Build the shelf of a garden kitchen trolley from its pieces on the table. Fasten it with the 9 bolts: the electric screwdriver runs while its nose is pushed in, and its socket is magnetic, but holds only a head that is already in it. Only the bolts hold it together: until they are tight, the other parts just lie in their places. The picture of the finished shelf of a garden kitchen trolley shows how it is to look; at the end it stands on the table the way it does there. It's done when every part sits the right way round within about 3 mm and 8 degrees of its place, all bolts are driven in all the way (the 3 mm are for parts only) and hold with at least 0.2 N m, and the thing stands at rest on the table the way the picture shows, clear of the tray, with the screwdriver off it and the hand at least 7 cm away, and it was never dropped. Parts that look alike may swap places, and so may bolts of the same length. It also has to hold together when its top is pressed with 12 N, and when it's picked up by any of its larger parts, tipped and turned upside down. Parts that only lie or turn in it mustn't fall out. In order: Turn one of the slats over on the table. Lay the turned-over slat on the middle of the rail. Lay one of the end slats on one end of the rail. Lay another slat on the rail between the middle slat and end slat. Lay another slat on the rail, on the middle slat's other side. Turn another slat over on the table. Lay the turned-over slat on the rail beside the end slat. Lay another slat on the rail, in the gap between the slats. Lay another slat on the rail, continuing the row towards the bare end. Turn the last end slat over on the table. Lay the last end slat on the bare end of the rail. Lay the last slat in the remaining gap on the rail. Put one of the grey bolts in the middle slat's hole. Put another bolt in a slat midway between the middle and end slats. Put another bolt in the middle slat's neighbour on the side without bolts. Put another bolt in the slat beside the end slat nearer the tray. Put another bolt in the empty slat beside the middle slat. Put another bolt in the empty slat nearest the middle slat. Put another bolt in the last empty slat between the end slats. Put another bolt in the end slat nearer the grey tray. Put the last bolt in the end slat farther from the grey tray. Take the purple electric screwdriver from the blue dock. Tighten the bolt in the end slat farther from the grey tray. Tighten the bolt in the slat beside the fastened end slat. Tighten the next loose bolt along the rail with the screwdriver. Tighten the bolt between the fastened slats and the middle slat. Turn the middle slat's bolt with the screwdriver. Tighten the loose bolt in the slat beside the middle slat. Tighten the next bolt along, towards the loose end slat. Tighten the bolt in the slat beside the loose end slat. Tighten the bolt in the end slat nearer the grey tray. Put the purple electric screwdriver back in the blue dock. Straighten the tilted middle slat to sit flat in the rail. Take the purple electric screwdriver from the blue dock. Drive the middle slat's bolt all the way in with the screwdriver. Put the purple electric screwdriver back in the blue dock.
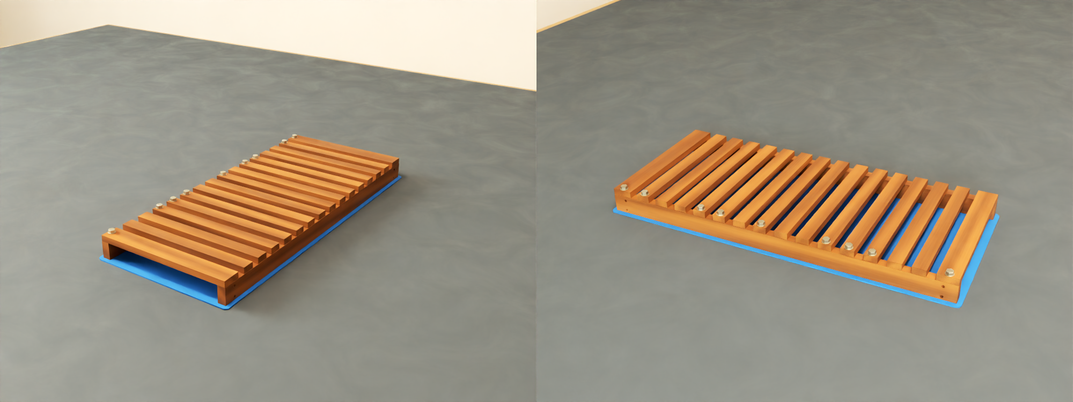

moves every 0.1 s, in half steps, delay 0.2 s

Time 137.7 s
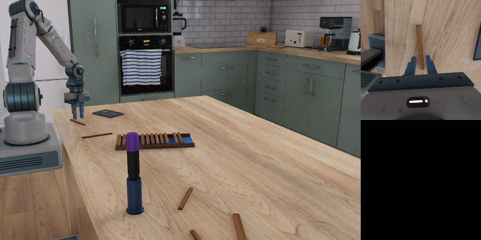C515 R376621701502600500572499569025e344498652

hold
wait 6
R501500499500500500503
R507504496
R512510490500500500494
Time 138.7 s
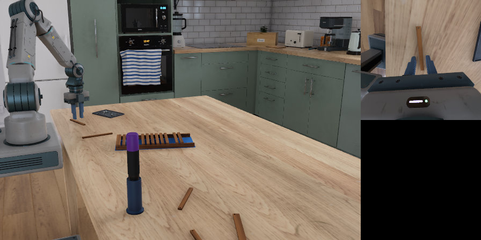C515 R376622701501600500572499569029e344498652

R515518487
R515522487
R511518491
R506512497
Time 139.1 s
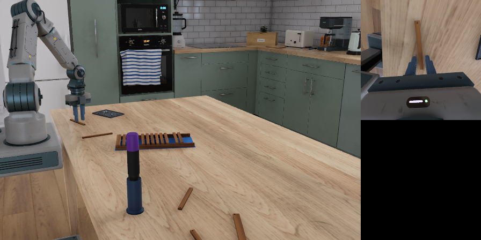C515 R379625699501600500572499569023e346499653

hold
hold
hold
hold
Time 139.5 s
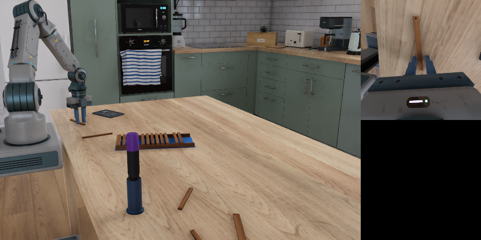C515 R380627699501600500572499569023e347500654

hold
hold
R499500499500500500487
hold
R500500500500500500497
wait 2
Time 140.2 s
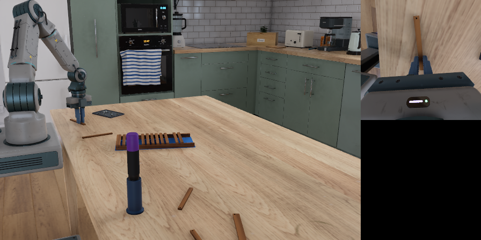C515 R380627699501600500572499569011e346499654

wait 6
R500496500
R500490500
R501480499
R504470496
R517462488500502500500
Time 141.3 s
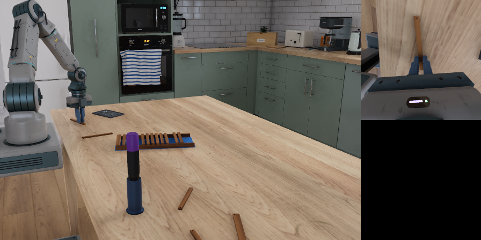C515 R380625699501600500572499569011e346498653

R529458478500506500500
R546458466500508500500
R561462453500512500500
R574468446500514500500
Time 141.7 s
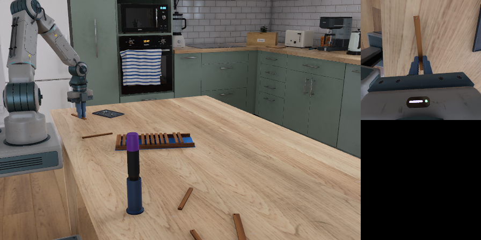C515 R384617695501600500574499567011e348493646

R581472444500514500500
R585474448500516500500
R586478450500516500500e529494489
R585482448500516500500
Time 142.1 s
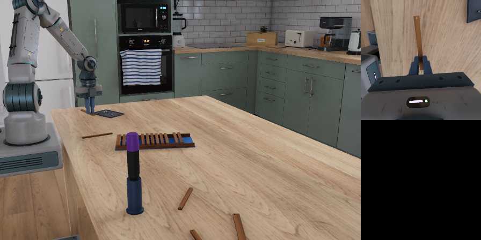C515 R400610684501600501581499559011e356489640

R584484447499516499500
R583488441499516499500
R582492437500516500500
R579498432500518500500
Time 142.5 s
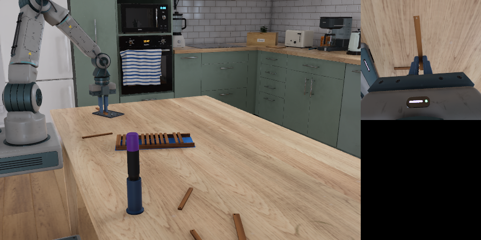C515 R418606673501600500587499549011e363489638

R576502426500518500500
R567506420499516499500
R559510418499516499500
R553514415500516500500
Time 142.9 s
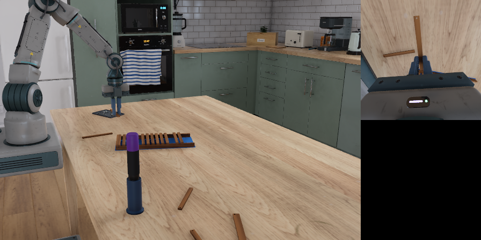C515 R434606657501600500593499538011e372489637

R553518412500516500500
R549520411500518500500
R542520410499518499500
R535524411499516499500
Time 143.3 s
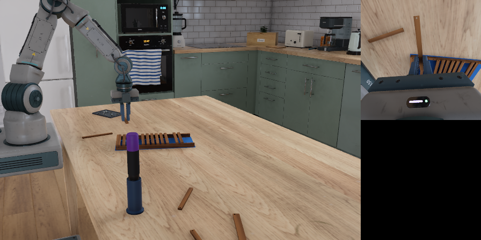C515 R445610639501600500596499526011e382491635

R530526416500514500500e549516494
R524528429500512500500
R516526446500508500500
R508522469500504500500
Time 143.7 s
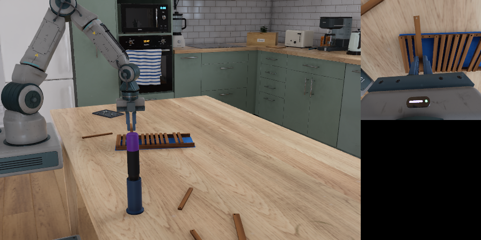C515 R452615620501600500599499515011e393494633

R505516486499502499500
R500510497
hold
hold
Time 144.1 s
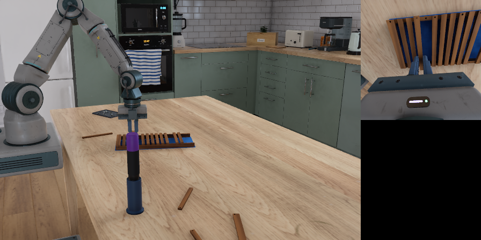C515 R454619614501600499599499512011e397496633

hold
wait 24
R500502500
R500506500
R500508500
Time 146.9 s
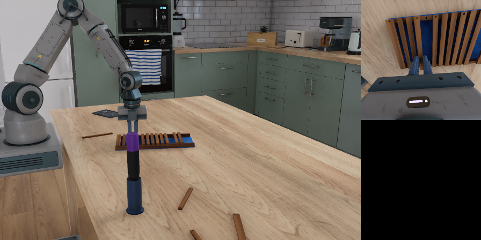C515 R454619615501600499599499512011e397496633

R501508501
R501506501
R500504500
R500502500
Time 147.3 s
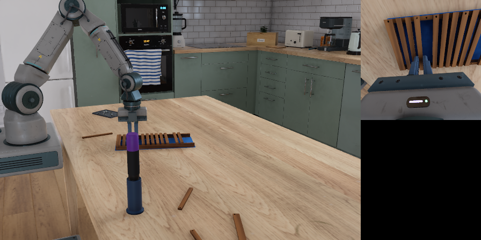C515 R454621615501600499599499512011e398497633

hold
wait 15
R500500500500500500504
hold
hold
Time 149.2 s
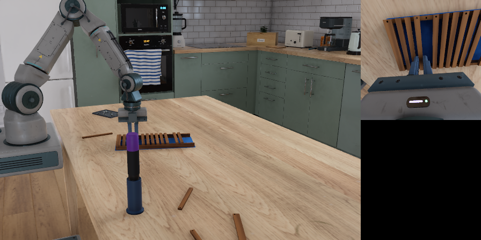C515 R454621615501600499599499512011e398497633

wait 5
R500498500
R500494500
R500492500
hold
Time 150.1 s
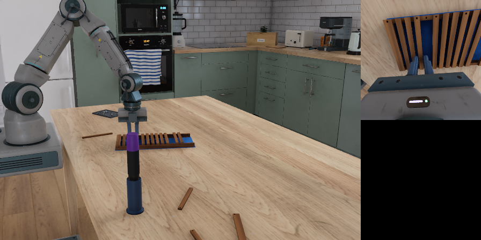C515 R454621615501600499599499512015e398496633

hold
R501500499500500500492
hold
hold
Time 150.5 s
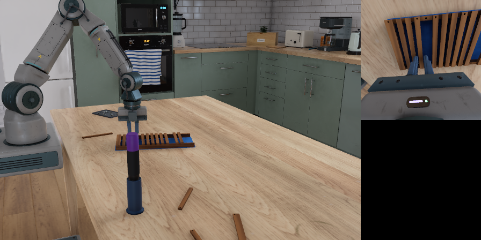C515 R454620615501600499599499512015e397496633

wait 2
R500504500
R500508500
R500510500
R499510499
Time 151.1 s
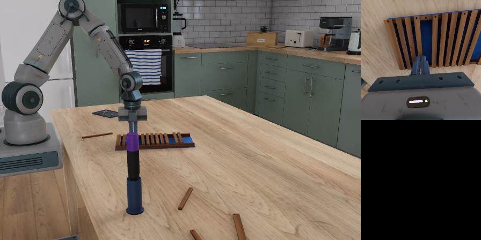C515 R454621615501600499599499512003e398497633

hold
hold
hold
hold
hold
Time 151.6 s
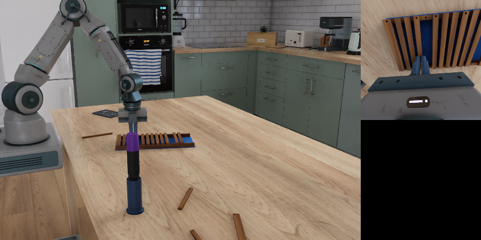C515 R454622615502600499599498512003e399497633

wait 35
R497500500
R497492500
R494480503500496500500
R490468510500488500505
R482464516500476500500
R475466523500464500505
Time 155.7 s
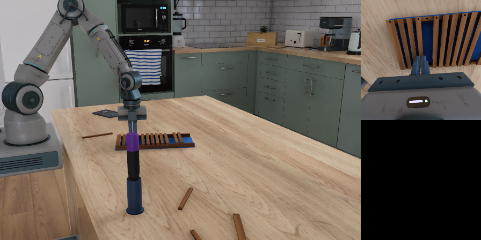C515 R453618616502600499599499516006e395494632

R467472532500454500500
R461478538499446501505
R459484538499440501500
R459486538501438501505
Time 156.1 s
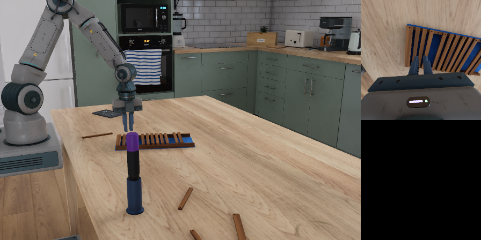C515 R446612622502600500589499546016e386489628

R457490536501440501500
R456492538500440500505
R456496538500440500500
R456498538500440500505
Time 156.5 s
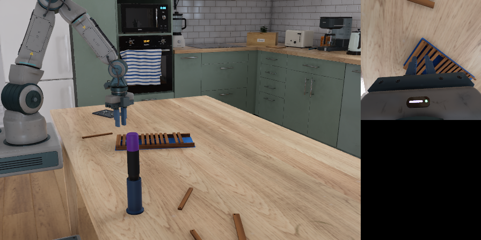C515 R437609631501600500560499580026e379485622

R457502536500440500500
R457506539500440500505
R457510539499440501500
R457512539499440501505
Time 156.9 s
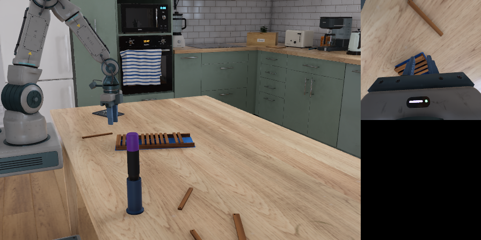C515 R428610639502600501519499598036e375483620

R457514539501440501500
R459516538501442501505
R465516533500448500500
R471512528500458500500
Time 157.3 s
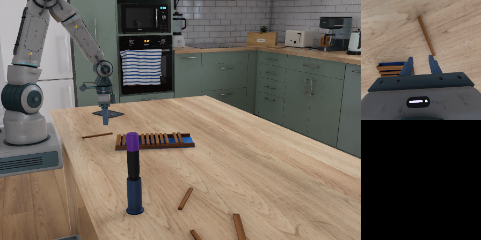C515 R418613648500600501475499597046e374483621

R479508519501472501500
R488506510501484501500
R494504506500492500500
R499500501
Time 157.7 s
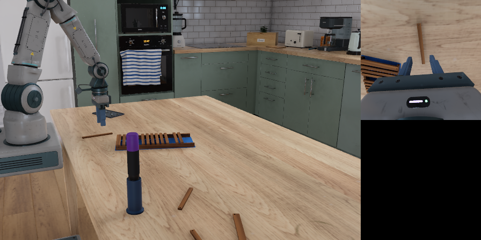C515 R414615652500600501453499588046e374484623

hold
hold
hold
hold
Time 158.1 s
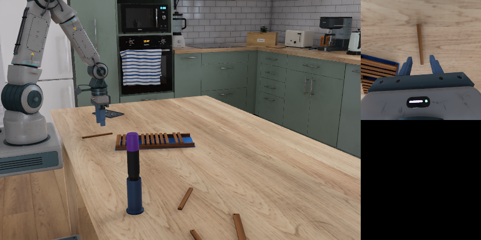C515 R413615652500600501452499588046e373484623

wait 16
R500504500500500500495
R503514503
R507526504500500500489
R510538507
R509544505500500500493e527524542
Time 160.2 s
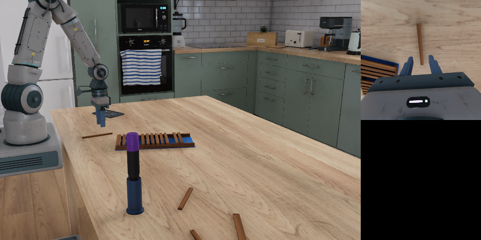C515 R414618653500600501452499588030e375485625

R509542505
R507532504
R504520501
R500512500
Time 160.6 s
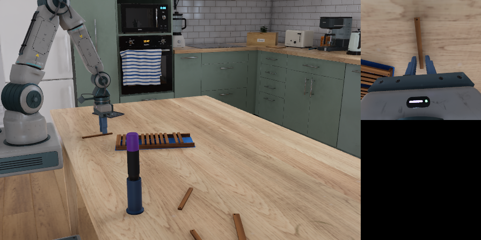C515 R416626654500600501452499588023e381490633

R500508500
R500504500
hold
hold
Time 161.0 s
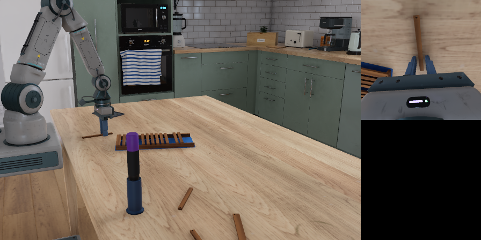C515 R416627654500600501452499588023e382490634

hold
hold
hold
R500500500
R501496499
R500494497
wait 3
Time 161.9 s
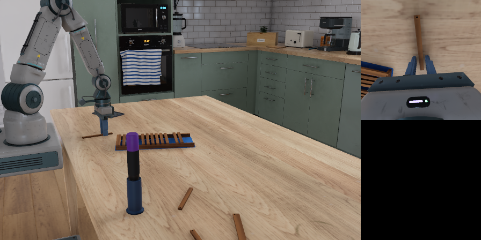C515 R416627654500600501452499588023e382490633

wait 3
R500500500500500500486
hold
R500500500
hold
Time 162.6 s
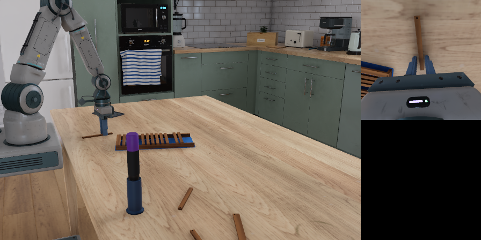C515 R416627654500600501452499588011e382490633

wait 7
R500498500
R500492500
R503486500
R503476500
R504466498500504500500
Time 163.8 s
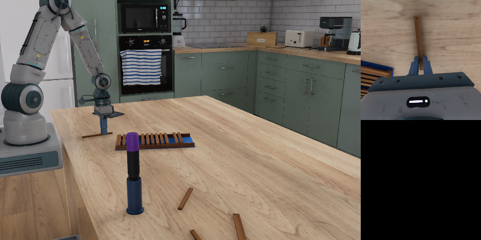C515 R416625654500600501452499588011e381489632

R508460491500514500500
R518458481500526500500
R530464474500540500500
R539472468500550500500
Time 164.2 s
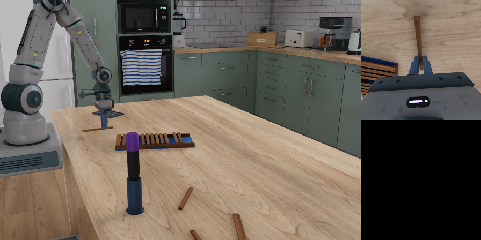C515 R418617652500600501461499592011e376486627

R543478464500556500500
R544482459500560500500
R546486461500562500500
R547488462500560500500
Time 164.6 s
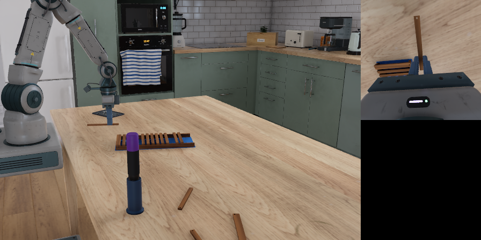C515 R427612644501600501500499600011e377484623

R546492461500560500500
R546496458500560500500
R546498458497560500500e519512521
R547500459497560500500
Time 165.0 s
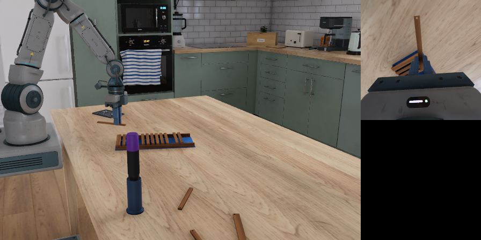C515 R437610636501600501544498590011e380486624

R546504461500560500500
R543510458501562499500
R541514459500560500500
R543516461500560500500
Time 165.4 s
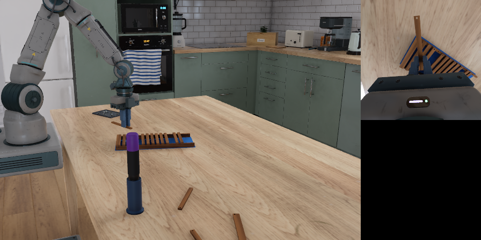C515 R447611626501600500579499562011e386489628

R544518462500556500500
R540520466499550499500
R532524475499538499500
R522524482500526500500
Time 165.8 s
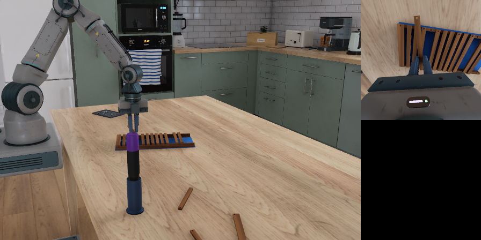C515 R456615618501600500597500525011e395495632

R511518491501514499500
R504512496501506499500
hold
hold
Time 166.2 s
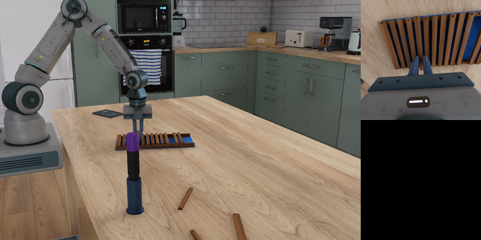C515 R459619615501600500599499512011e399498634

hold
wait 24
R500502500
R500504500
R500508500
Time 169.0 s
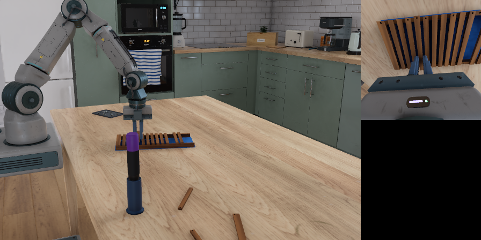C515 R459619615501600500599499512011e400498634

R500508500
R500508500e503508511
R500506500
hold
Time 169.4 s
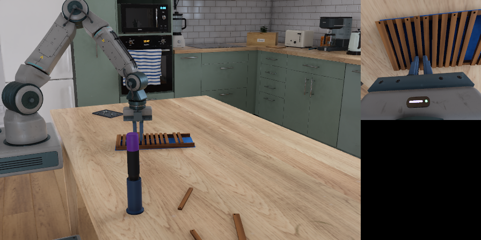C515 R459621615501600500599499512011e401499635

hold
hold
hold
hold
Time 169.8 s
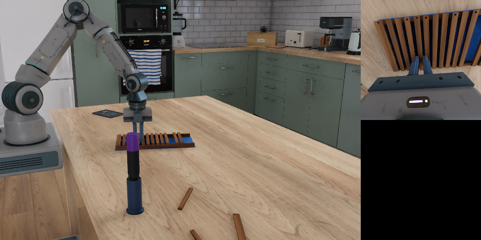C515 R459621615501600500599499512011e401499635

hold
hold
hold
hold
hold
hold
hold
hold
hold
hold
hold
hold
hold
hold
R499500499
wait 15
R500500500500500500504
hold
hold
hold
hold
hold
